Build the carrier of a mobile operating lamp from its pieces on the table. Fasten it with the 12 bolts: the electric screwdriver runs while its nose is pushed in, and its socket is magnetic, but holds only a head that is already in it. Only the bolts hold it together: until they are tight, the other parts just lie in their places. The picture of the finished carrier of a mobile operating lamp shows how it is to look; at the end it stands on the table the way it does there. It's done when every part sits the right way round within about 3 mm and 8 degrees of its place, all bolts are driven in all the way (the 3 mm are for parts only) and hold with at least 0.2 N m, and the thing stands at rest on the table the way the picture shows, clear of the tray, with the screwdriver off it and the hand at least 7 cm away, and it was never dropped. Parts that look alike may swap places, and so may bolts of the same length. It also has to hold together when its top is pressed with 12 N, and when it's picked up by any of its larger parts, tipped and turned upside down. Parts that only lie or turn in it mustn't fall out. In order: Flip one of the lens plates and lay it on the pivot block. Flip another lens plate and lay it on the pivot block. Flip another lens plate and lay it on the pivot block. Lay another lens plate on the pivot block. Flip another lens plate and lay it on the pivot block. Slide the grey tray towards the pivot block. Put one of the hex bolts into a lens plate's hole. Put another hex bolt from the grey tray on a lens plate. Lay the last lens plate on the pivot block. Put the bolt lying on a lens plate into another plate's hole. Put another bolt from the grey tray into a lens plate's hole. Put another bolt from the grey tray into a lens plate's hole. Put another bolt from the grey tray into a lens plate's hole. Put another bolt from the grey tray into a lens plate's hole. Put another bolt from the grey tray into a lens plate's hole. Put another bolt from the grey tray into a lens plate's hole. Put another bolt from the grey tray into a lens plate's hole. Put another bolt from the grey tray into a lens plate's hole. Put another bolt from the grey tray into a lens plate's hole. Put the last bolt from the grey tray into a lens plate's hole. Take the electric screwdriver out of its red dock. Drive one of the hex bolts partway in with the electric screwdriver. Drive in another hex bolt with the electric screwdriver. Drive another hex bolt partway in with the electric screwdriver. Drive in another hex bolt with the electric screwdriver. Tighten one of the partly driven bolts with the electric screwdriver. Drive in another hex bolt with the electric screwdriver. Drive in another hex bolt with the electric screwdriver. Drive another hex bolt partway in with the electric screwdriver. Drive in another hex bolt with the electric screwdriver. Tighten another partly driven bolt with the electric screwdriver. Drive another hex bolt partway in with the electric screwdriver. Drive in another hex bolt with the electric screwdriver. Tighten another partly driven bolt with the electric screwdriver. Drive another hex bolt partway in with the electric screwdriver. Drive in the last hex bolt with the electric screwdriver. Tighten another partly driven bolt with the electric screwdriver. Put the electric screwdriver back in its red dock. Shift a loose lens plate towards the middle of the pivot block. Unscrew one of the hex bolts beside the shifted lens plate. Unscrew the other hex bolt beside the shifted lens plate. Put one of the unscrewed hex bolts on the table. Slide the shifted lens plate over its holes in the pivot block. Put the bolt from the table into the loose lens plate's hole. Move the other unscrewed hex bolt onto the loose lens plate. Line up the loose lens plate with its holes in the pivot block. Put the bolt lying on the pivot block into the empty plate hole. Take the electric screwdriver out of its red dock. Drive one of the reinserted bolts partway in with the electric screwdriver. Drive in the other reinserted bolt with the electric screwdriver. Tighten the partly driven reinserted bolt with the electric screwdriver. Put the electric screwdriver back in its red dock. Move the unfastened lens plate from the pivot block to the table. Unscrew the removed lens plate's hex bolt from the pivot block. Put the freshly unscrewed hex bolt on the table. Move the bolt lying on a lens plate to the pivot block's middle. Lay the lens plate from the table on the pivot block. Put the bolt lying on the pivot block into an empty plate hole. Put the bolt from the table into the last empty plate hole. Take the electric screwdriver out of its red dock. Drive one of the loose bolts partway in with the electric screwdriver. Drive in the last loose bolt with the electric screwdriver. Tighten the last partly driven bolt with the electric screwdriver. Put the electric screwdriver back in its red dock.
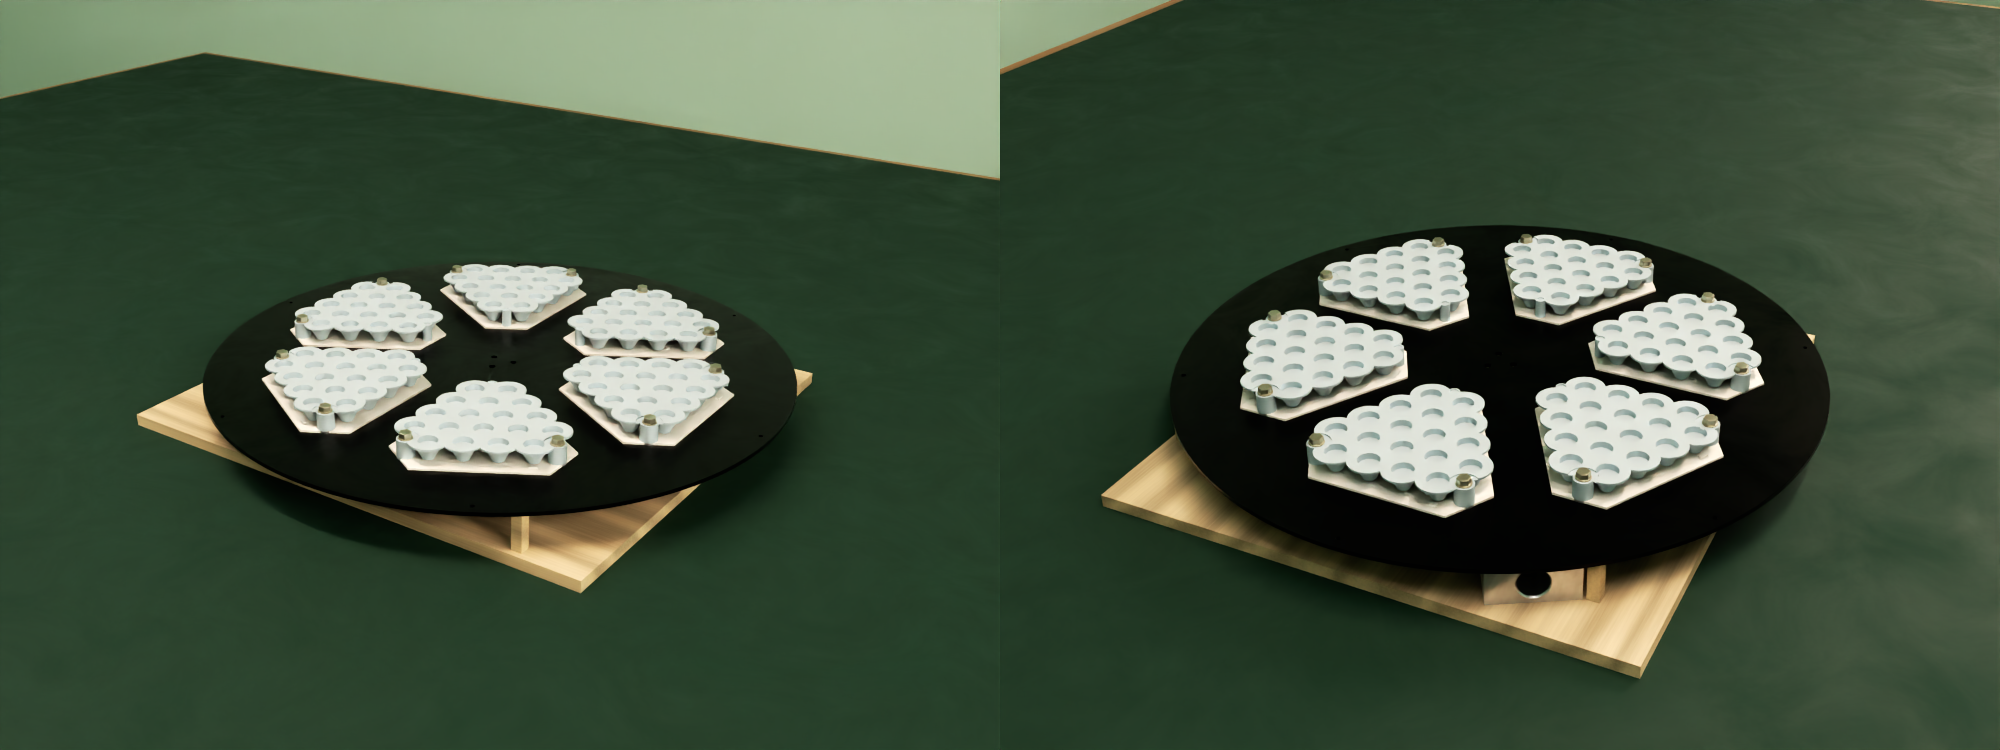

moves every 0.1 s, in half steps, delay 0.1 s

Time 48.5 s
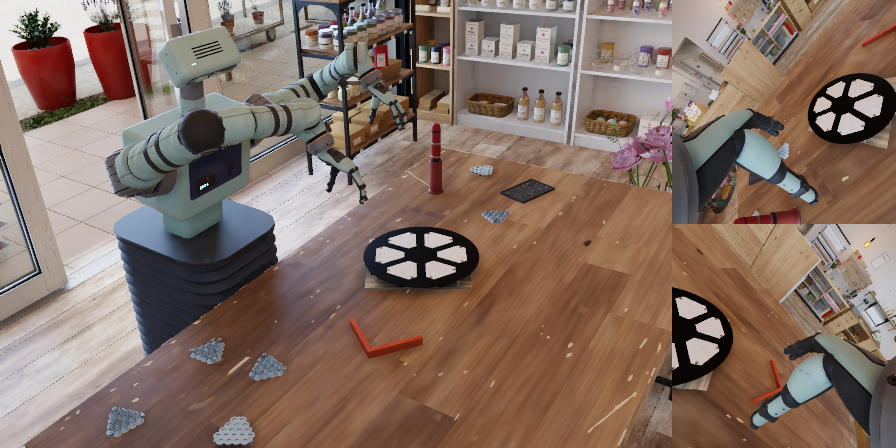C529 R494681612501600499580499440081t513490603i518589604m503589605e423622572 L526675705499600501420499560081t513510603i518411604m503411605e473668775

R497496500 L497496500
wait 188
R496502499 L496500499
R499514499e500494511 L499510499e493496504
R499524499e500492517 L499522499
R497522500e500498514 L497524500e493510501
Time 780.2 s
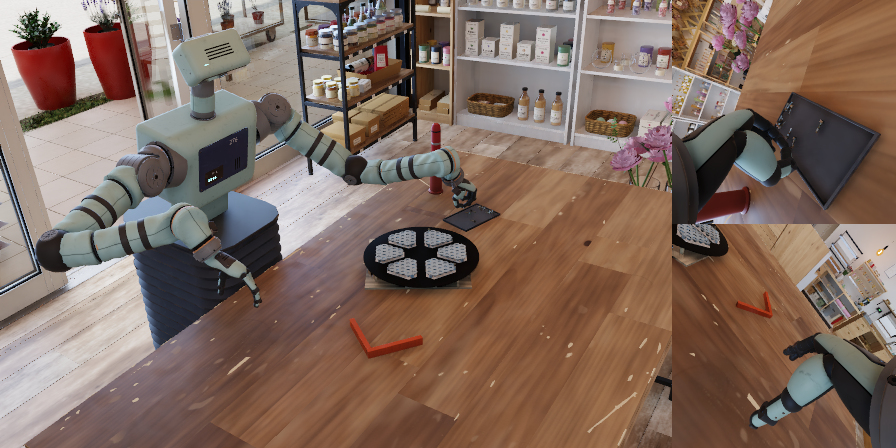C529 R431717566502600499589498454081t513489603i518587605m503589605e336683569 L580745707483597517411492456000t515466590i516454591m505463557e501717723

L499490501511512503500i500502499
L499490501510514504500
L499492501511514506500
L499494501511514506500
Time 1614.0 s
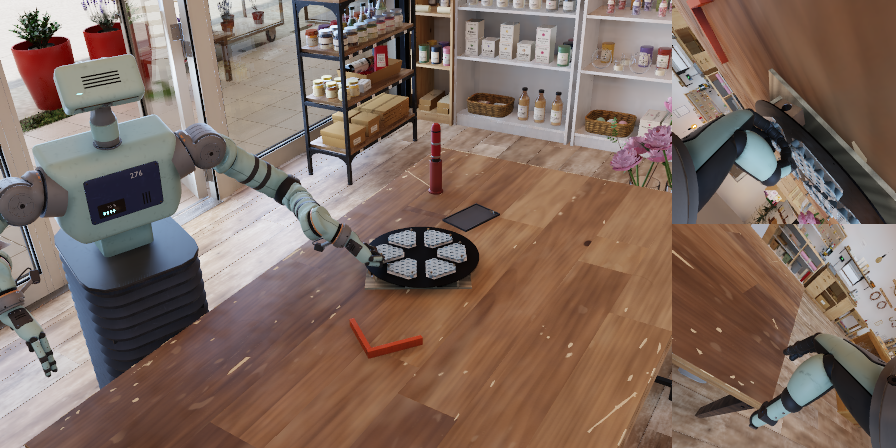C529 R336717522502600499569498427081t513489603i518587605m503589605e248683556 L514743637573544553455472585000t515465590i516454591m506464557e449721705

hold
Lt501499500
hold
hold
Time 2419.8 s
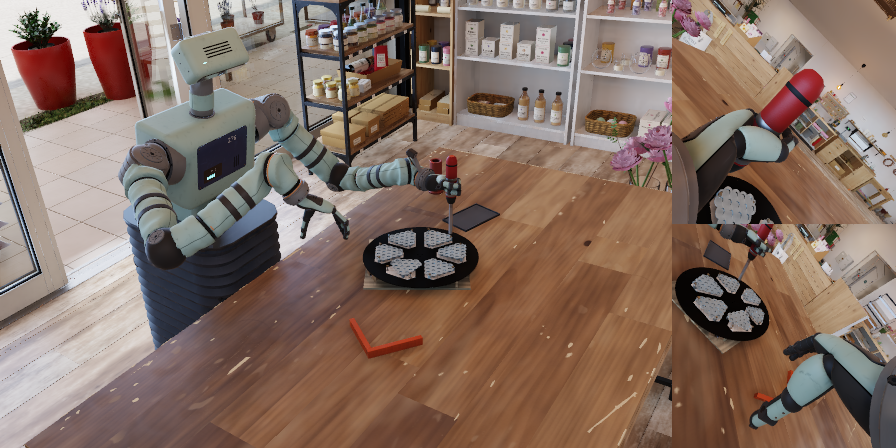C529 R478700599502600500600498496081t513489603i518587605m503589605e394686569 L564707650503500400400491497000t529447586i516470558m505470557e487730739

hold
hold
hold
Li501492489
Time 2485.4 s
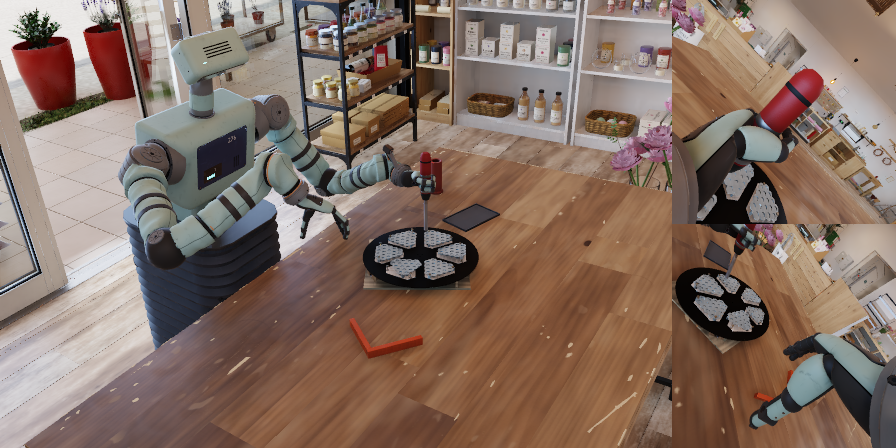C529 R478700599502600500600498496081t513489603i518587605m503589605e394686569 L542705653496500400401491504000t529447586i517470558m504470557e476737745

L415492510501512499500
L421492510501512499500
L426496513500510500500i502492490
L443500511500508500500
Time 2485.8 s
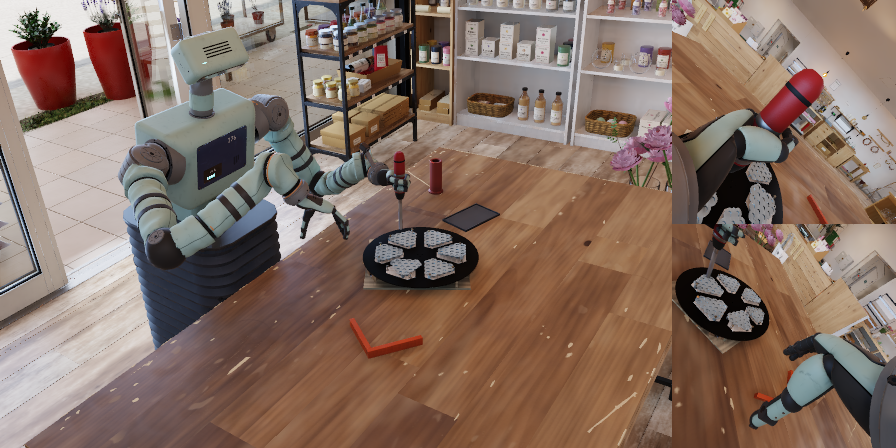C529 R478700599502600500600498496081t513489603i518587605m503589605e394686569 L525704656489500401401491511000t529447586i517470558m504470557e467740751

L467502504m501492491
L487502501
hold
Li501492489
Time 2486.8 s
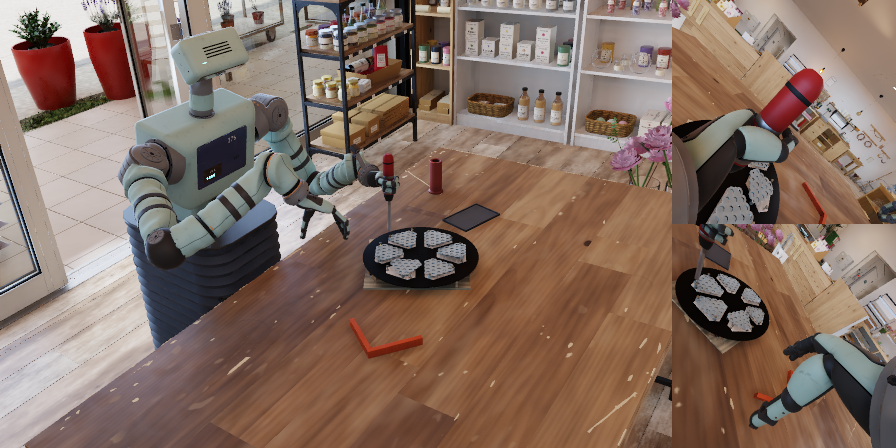C529 R478700599502600500600498496081t513489603i518587605m503589605e394687569 L521705656486500401401491514000t529447586i517470558m505470557e465741753

hold
Lm500492491
hold
hold
hold
hold
hold
hold
hold
hold
hold
Li501492489
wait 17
Lm499492491
hold
Li501492488
hold
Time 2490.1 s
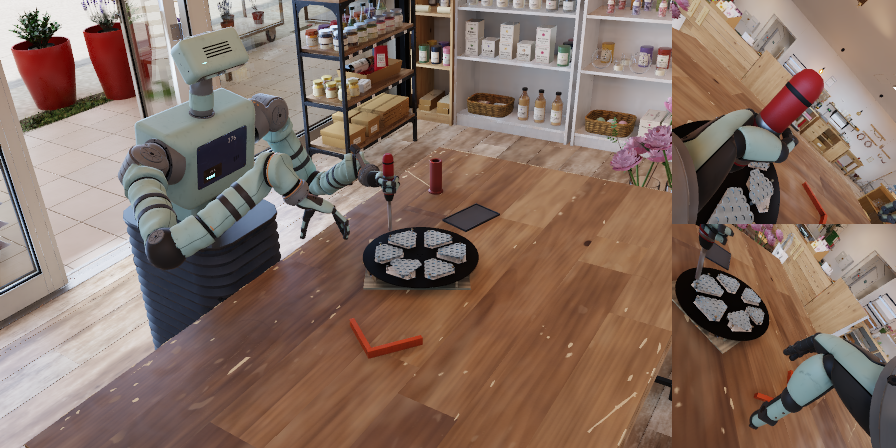C529 R478700599502600500600498495081t513489603i518587605m503589605e394687569 L521705656486500401401491514000t529447586i516470558m504470557e465741753

Lm501492491
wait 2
Lt499497499
L499498501t499498499
L497500500
L499504499
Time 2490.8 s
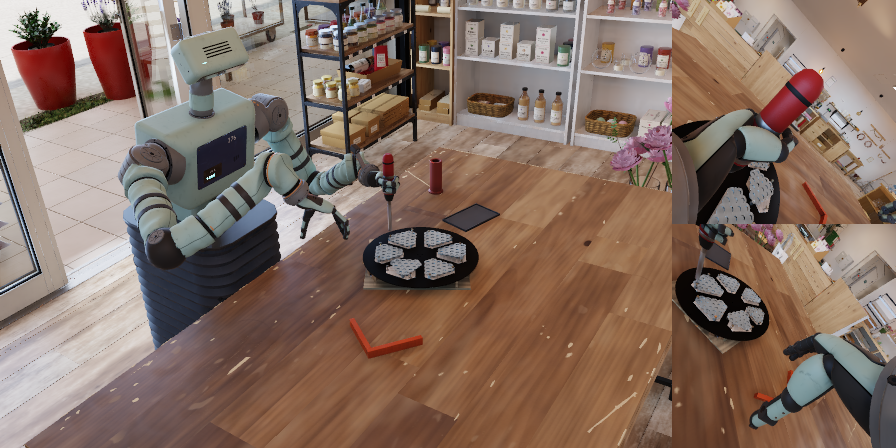C529 R478700599502600500600498496081t513489603i518587605m503589605e394687569 L521705656486500401401491514000t529447586i516470558m505470557e464741753

L499506499
L497506497
L497506497
L499504499i502492489
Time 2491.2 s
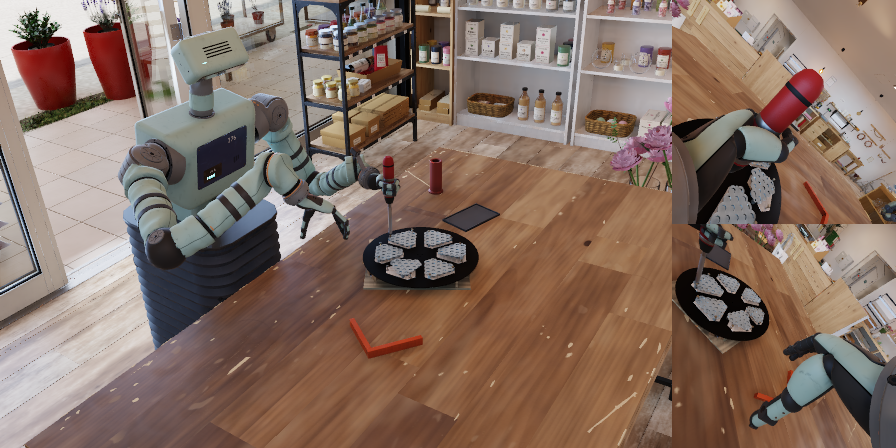C529 R478700599502600500600498495081t513489603i518587605m503589605e394687569 L521708655486500401401491514000t529447586i516470558m505470557e464741753

L499502501
L499500501
L499500501
Li501492489
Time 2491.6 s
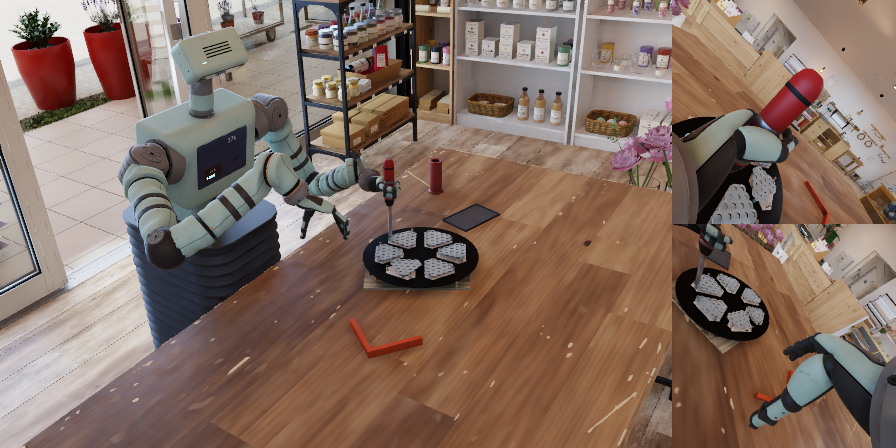C529 R478700599502600500600498496081t513489603i518587605m503589605e394687569 L522709655486500401401491514000t529447586i517470558m505470557e463741753

L499500501
L499496501
hold
hold
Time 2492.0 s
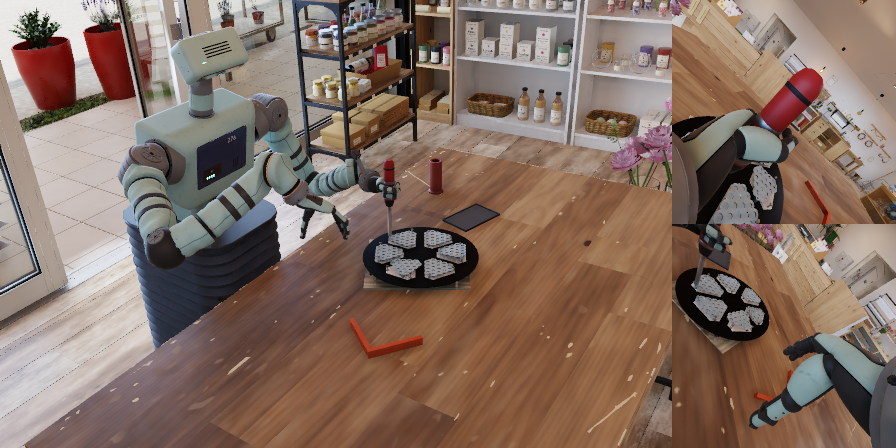C529 R478700599502600500600498495081t513489603i518587605m503589605e394687569 L521709655486500401401491514000t529447586i517470558m505470557e463741753

hold
hold
hold
hold
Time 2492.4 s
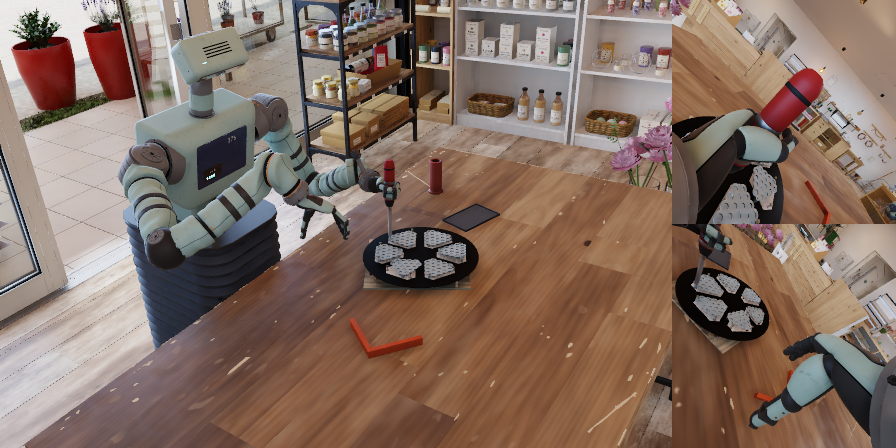C529 R478700599502600500600498496081t513489603i518587605m503589605e394687569 L522709655486500401401491514000t529447586i517470558m505470557e463741753

hold
hold
hold
hold
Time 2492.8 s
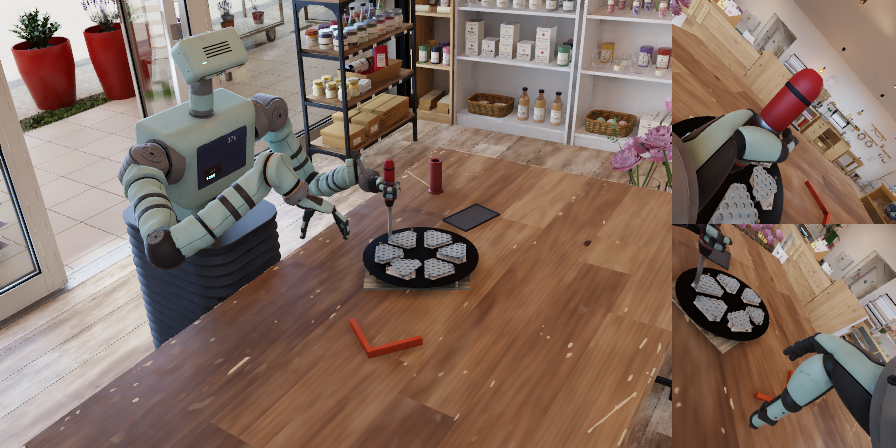C529 R478700599502600500600498495081t513489603i518587605m503589605e394687569 L522709655486500401401491514000t529447586i517470558m505470557e463741753

hold
hold
hold
hold
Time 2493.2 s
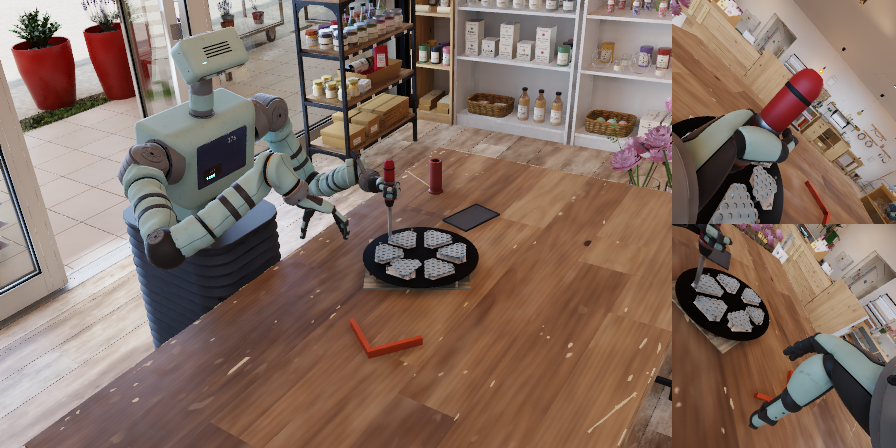C529 R478700599502600500600498495081t513489603i518587605m503589605e394687569 L522709655486500401401491514000t529447586i517470558m505470557e463741753

hold
hold
hold
hold
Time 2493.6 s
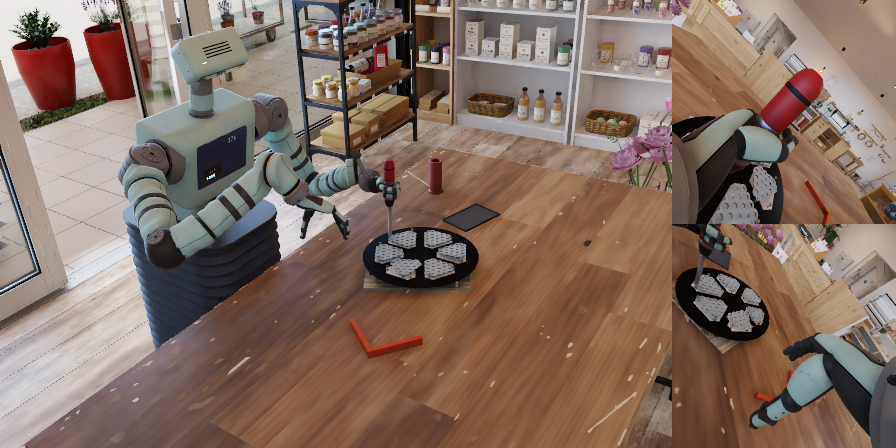C529 R478700599502600500600498495081t513489603i518587605m503589605e394687569 L522709655486500401401491514000t529447586i517470558m505470557e463741753

hold
hold
hold
hold
hold
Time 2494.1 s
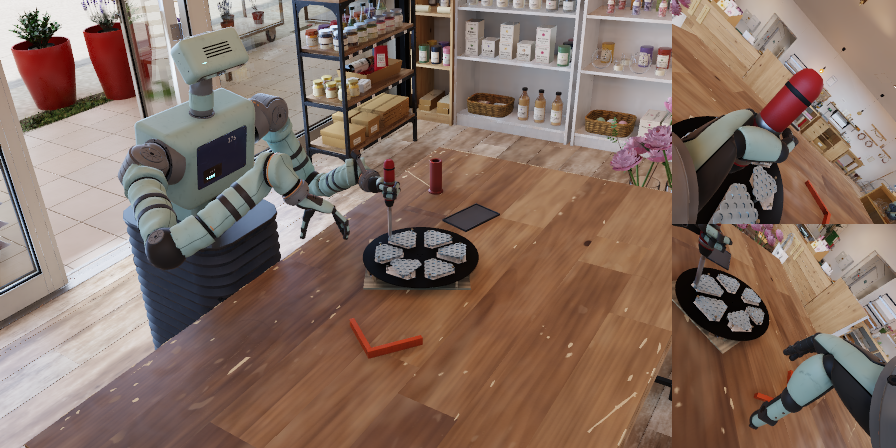C529 R478700599502600500600498495081t513489603i518587605m503589605e394687569 L522709655486500401401491514000t529447586i517470558m505470557e463741753

Li501492490
hold
hold
hold
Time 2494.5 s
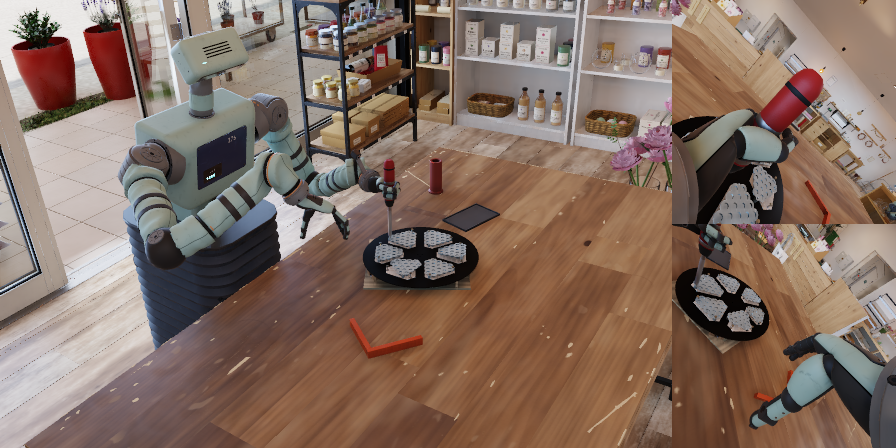C529 R478700599502600500600498495081t513489603i518587605m503589605e394687569 L522709655486500401401491514000t529447586i517470558m505470557e463741753

L497496500
L496496499
L496496499
L496498499
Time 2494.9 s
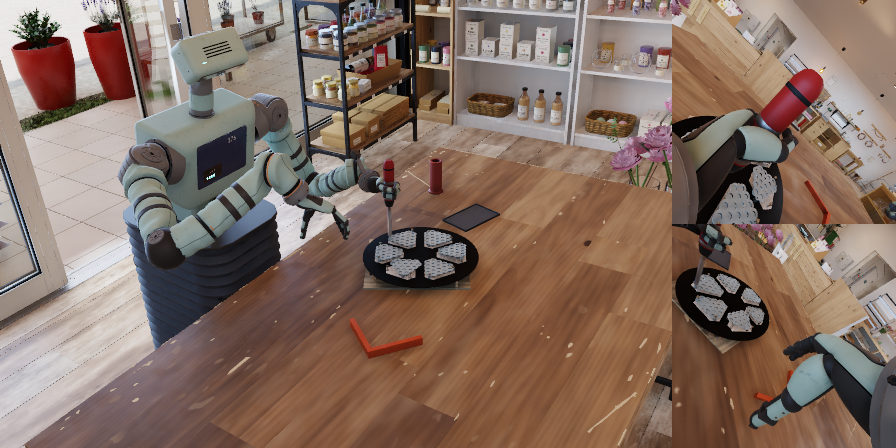C529 R478700599502600500600498496081t513489603i518587605m503589605e394687569 L521709655486500401401491514000t529447586i517470558m505470557e463741753

L496500499
L497504500
L499506501497500500500
L499506501
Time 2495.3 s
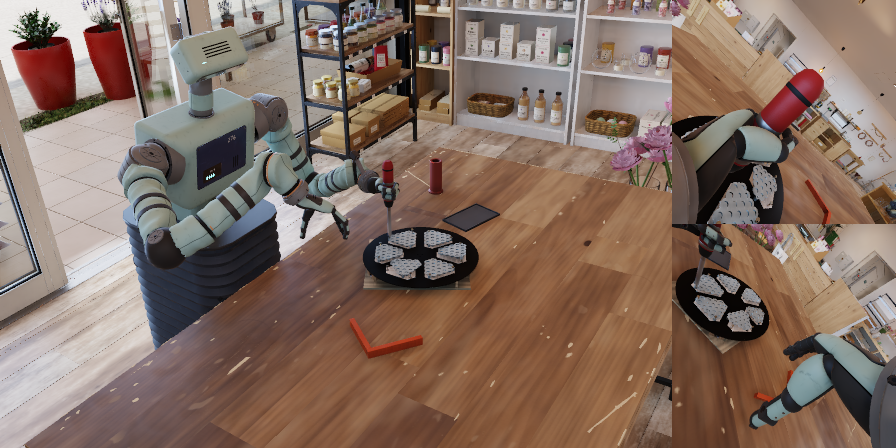C529 R478700599502600500600498495081t513489603i518587605m503589605e394687569 L521710655486500401401492514000t529447586i517470558m505470557e463741753

hold
L500504500m500492492
hold
L500504500i501492489
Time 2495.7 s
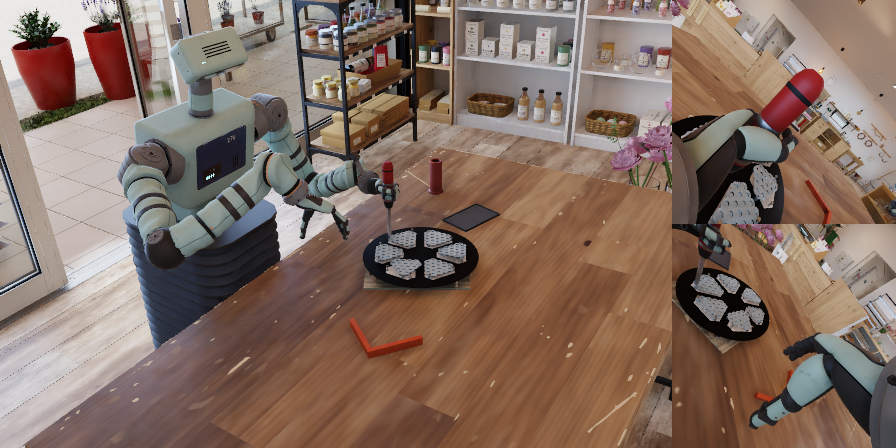C529 R478700599502600500600498495081t513489603i518587605m503589605e394687569 L521710655486500401401492514000t529447586i517470558m505470557e462741753

hold
hold
hold
hold
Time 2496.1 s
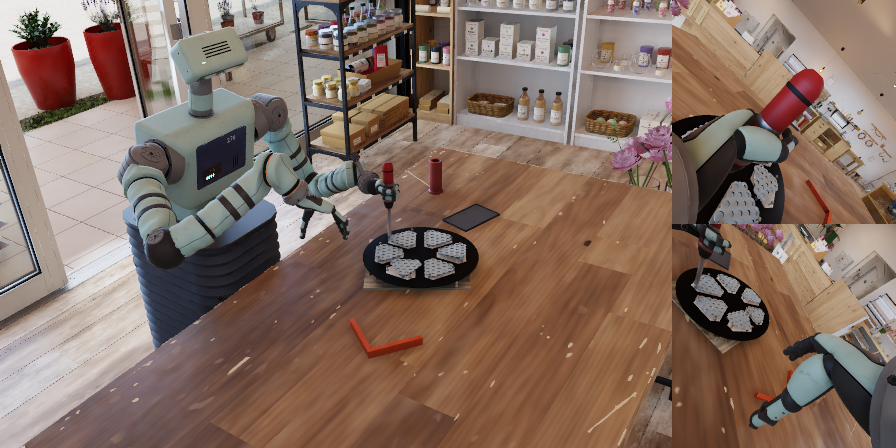C529 R478700599502600500600498495081t513489603i518587605m503589605e394687569 L521710655486501401401492514000t529447586i517470558m505470557e462741753

hold
hold
hold
L500504500
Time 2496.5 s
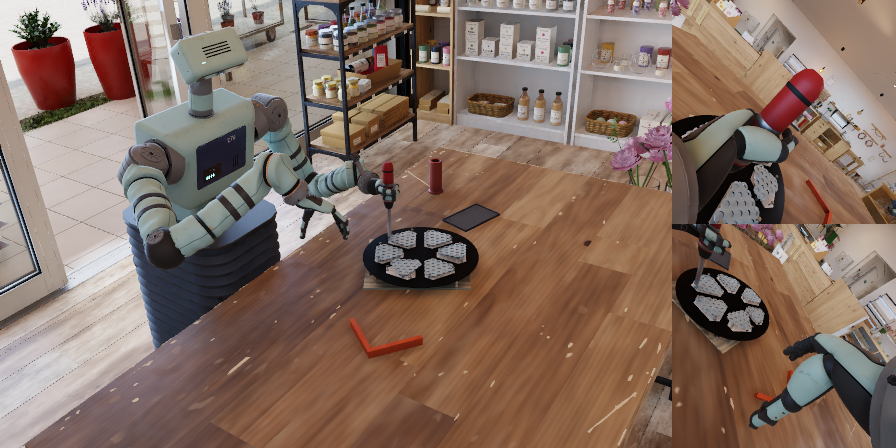C529 R478700599502600500600498496081t513489603i518587605m503589605e394687569 L521710655486501401401492514000t529447586i517470558m505470557e462741753

hold
hold
L500504503
hold
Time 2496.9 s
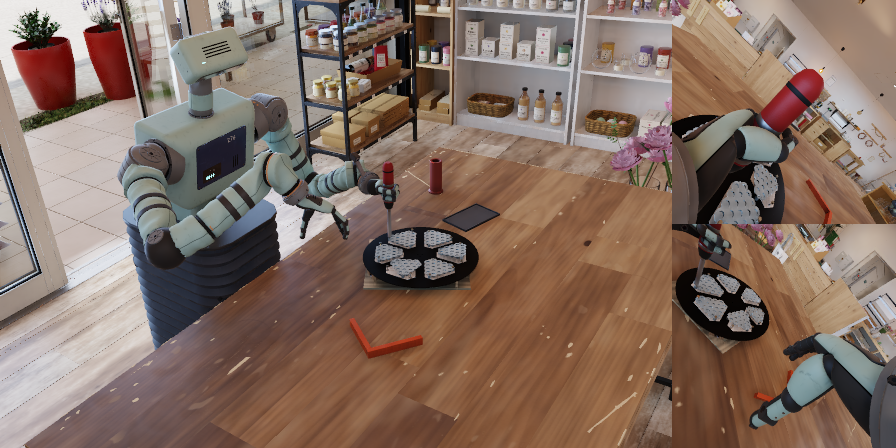C529 R478700599502600500600498495081t513489603i518587605m503589605e394687569 L521711655486501401401492514000t529447586i517470558m505470557e462741753

hold
hold
L500504500
hold
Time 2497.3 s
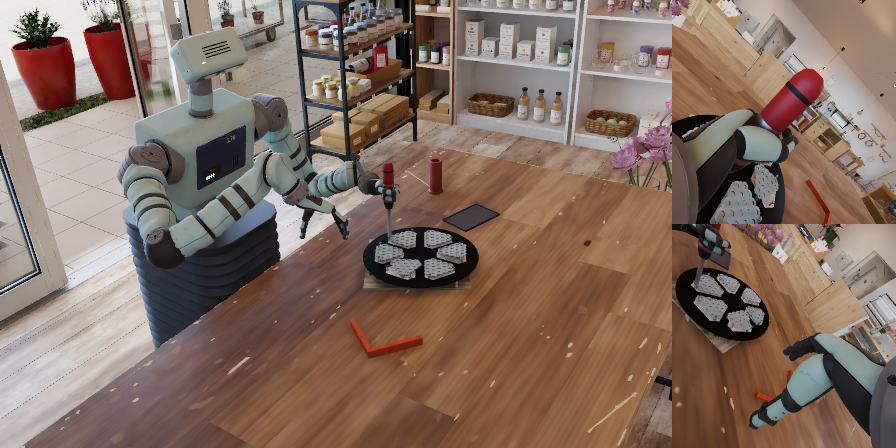C529 R478700599502600500600498495081t513489603i518587605m503589605e394687569 L521711655486500401401492514000t529447586i517470558m505470557e462741753

L499504501
hold
L500504500
hold
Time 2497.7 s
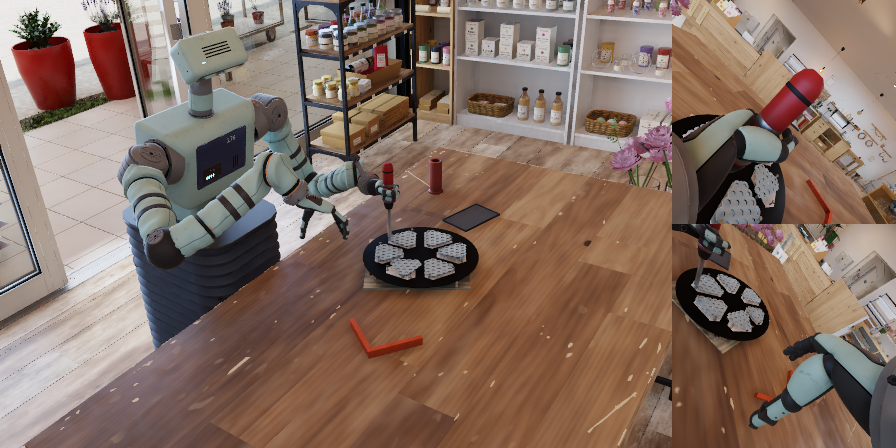C529 R478700599502600500600498495081t513489603i518587605m503589605e394687569 L521711655486501401401492514000t529447586i517470558m505470557e462741753

L501504501
hold
hold
hold
